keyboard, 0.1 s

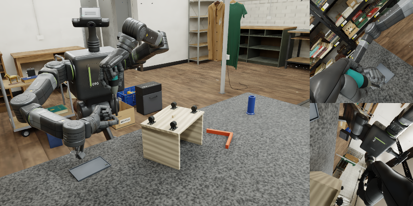R -164 393 880, 86 15 49, -48 -8 87, 0, tips 18 40 106, 19 52 108, 7 45 64, -10 43 57, -22 42 51. L -173 251 875, 2 100 -2, 87 0 49, 28, tips 15 -20 124, 23 -63 125, 7 -63 125, -11 -43 56, -22 -42 51. Base. Camera 600, -2 35 94, 100 4 0

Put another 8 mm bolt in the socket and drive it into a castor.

L> x15
